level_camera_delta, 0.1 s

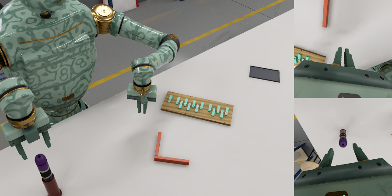R -316 683 517, 0 100 0, 79 0 61, 60. L -15 852 844, -1 100 0, -99 -1 14, 10. Base. Camera 1704, 0 68 73, 100 -1 0

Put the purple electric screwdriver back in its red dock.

R499487500500500500500 L500500500500500500501
